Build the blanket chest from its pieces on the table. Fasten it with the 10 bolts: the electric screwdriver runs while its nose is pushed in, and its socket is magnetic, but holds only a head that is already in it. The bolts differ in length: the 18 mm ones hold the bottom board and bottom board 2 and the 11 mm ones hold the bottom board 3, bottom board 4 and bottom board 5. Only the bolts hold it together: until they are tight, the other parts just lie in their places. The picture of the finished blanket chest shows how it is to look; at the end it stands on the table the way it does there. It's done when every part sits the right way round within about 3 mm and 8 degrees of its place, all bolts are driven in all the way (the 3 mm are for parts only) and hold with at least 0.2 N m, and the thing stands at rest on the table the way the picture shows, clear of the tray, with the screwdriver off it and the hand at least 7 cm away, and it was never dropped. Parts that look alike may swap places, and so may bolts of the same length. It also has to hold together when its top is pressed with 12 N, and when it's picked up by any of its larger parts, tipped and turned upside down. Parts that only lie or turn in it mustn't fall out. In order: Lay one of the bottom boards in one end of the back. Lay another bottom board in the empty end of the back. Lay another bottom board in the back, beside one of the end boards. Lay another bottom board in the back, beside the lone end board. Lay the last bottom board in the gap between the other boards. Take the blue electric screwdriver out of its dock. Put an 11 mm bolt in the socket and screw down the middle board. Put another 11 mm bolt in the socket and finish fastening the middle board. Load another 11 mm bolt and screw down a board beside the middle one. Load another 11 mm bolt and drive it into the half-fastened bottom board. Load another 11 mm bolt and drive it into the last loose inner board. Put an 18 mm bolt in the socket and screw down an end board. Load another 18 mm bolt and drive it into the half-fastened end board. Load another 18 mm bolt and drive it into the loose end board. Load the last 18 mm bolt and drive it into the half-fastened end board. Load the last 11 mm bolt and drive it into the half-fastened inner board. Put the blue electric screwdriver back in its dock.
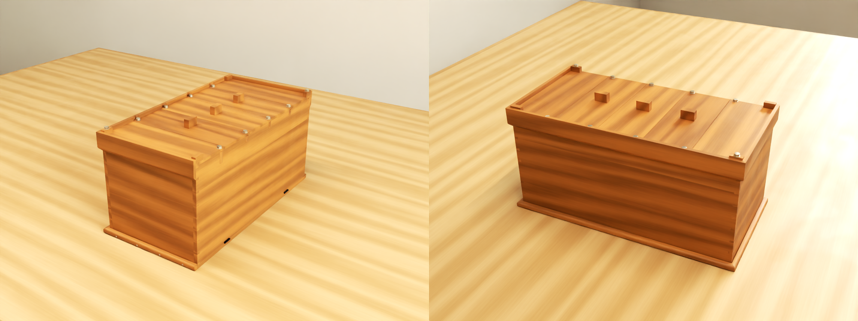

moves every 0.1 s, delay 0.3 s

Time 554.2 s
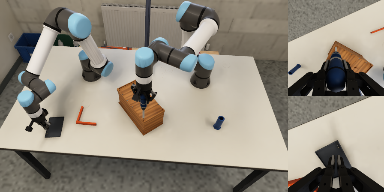C552 R351784410500600498409501540006 L500716410499600498410500544034

hold
hold
hold
hold
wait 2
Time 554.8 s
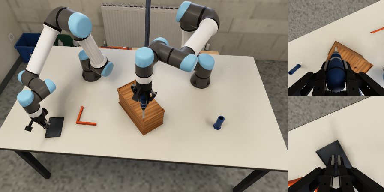C552 R351784410500600499409501541006 L500716410499600498410500544034

hold
hold
hold
hold
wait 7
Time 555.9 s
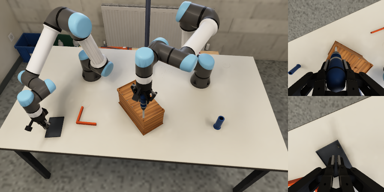C552 R351784410500600499409501541006 L500716410499600498410500544034

hold
hold
hold
hold
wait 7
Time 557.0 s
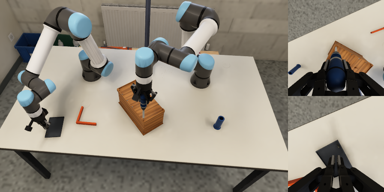C552 R351784410500600499409501541006 L500716410499600498410500544034

hold
hold
hold
hold
hold
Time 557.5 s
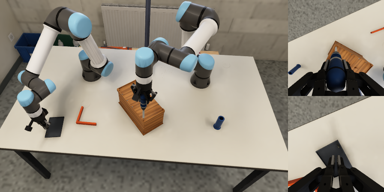C552 R351784410500600499409501541006 L500716410499600498410500544034

hold
hold
hold
hold
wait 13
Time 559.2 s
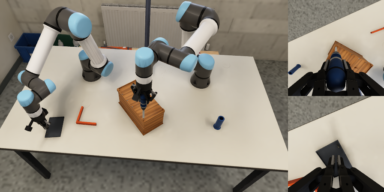C552 R351784410500600499409501541006 L500716410499600498410500544034

hold
hold
hold
hold
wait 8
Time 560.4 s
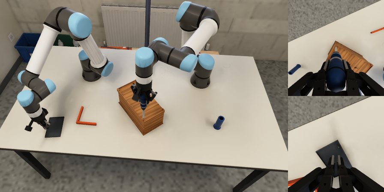C552 R351784410500600499409501541006 L500716410499600498410500544034

hold
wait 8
R499500500500499500500
R499501499500498500500
R498502498500495500500
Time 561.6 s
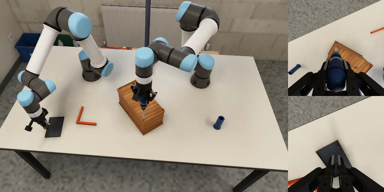C552 R351784410500600499409501541006 L500716410499600498410500544034

R496504497500491500500
R493504497500488500500
R492505497500485500500
R491505496500483500500
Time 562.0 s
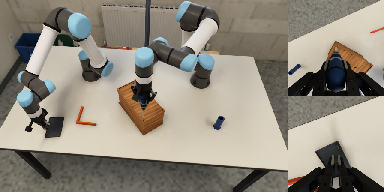C552 R350785409500600499406501534006 L500716410499600498410500544034

R491506496500483500500
R492505497500484500500
R493504497500486500500
R495503498500490501500
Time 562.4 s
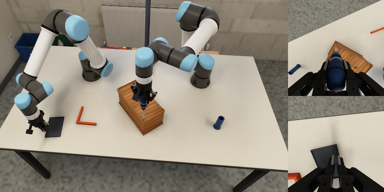C552 R347787407501600499400501510006 L500716410499600498410500544034

R497502499499494501500
R499501499499496500500
hold
hold
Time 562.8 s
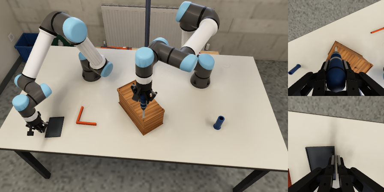C552 R344789407500600499400500495006 L500716410499600498410500544034

hold
hold
hold
hold
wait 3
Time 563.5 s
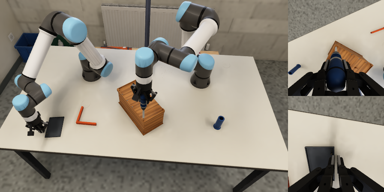C552 R344789406500600499400500492006 L500716410499600498410500544034

hold
hold
hold
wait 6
R500502500
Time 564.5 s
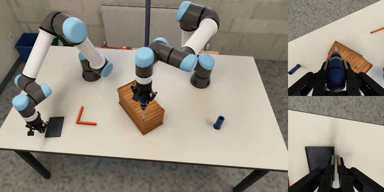C552 R344789406500600499400500492006 L500716410499600498410500544034

R499506500
R499510500
R500513500
R501514500
R501513499500501500500
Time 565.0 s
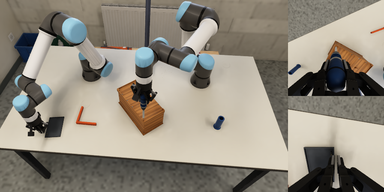C552 R344791406500600499400500492006 L500716410499600498410500544034

R501508499
R501505500
R502503500
R504501500
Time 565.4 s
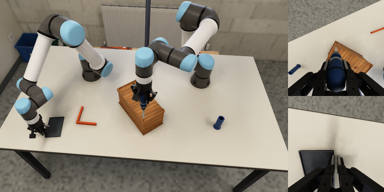C552 R344796406500600499400500493006 L500716410499600498410500544034

R505501500
R505501501
R504500501
R504499501
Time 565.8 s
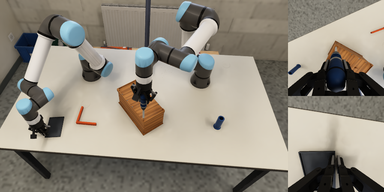C552 R346797406500600499400500493006 L500716410499600498410500544034

R505500501
R505501500
R504501500
hold
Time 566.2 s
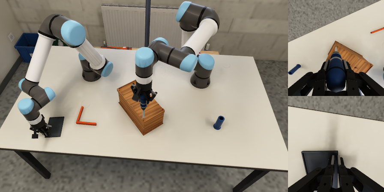C552 R348797406500600499400500493006 L500716410499600498410500544034

hold
hold
hold
hold
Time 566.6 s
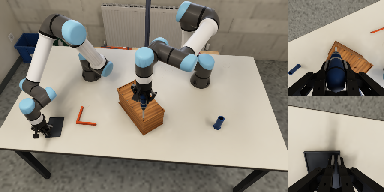C552 R348797406500600499400500493006 L500716410499600498410500544034

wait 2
R500499500
R500496500
R499492500
R499489499
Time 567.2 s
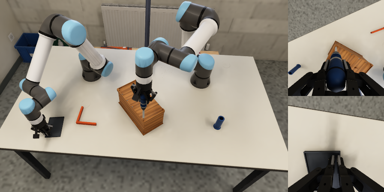C552 R349797406500600499400500493006 L500716410499600498410500544034

R499490499
R500492500
hold
hold
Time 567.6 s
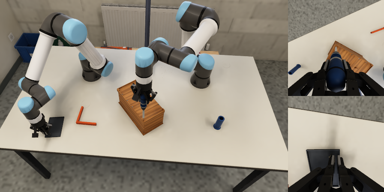C552 R348793406500600498400500493006 L500716410499600498410500544034

R500500500
hold
hold
hold
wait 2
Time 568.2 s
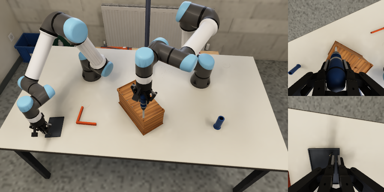C552 R348792406500600499400500493006 L500716410499600498410500544034

hold
hold
hold
hold
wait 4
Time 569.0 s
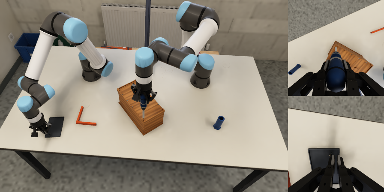C552 R348792406500600499400500493006 L500716410499600498410500544034

hold
hold
hold
hold
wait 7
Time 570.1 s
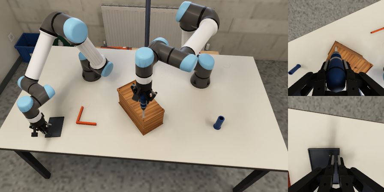C552 R348792406500600499400500493006 L500716410499600498410500544034

hold
hold
hold
hold
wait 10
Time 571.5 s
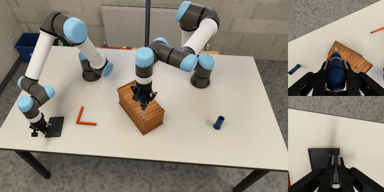C552 R348792406500600499400500493006 L500716410499600498410500544034

hold
hold
hold
hold
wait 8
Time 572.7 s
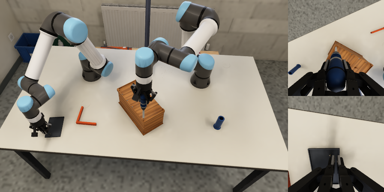C552 R348792406500600499400500493006 L500716410499600498410500544034

hold
hold
hold
hold
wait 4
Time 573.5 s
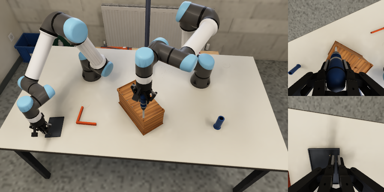C552 R348792406500600499400500493006 L500716410499600498410500544034

hold
hold
hold
hold
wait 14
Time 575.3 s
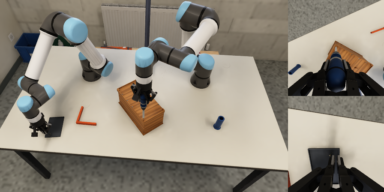C552 R348792406500600499400500493006 L500716410499600498410500544034

R500500500498500500500
R501500499496500500500
R502501499493500500500
R503502498489500499500
R504503497486500499500
R505503498485500499500
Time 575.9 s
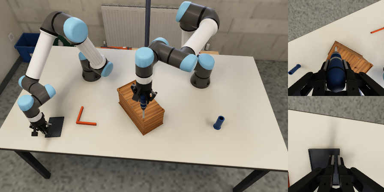C552 R349792406500600493400500493006 L500716410499600498410500544034

R505502499486500499500
R504501499488500499500
R503501500492500500500
R502501500496500500500
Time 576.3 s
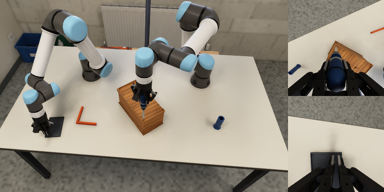C552 R351793405502596472400500493006 L500716410499600498410500544034

hold
hold
hold
hold
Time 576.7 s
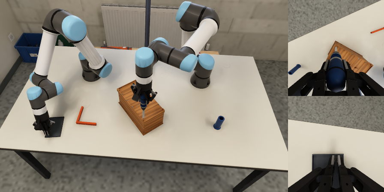C552 R352793405502594465400500493006 L500716410499600498410500544034

hold
hold
hold
hold
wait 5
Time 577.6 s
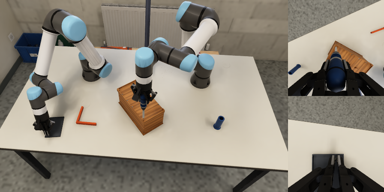C552 R352793405502594465400500493006 L500716410499600498410500544034

hold
hold
hold
hold
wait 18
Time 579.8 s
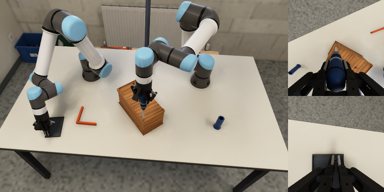C552 R352793405502594465400500493006 L500716410499600498410500544034

hold
hold
hold
hold
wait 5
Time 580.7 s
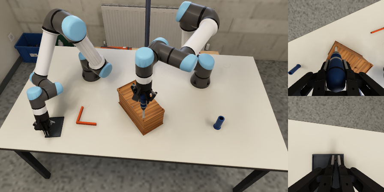C552 R352793405502594465400500493006 L500716410499600498410500544034

hold
hold
hold
hold
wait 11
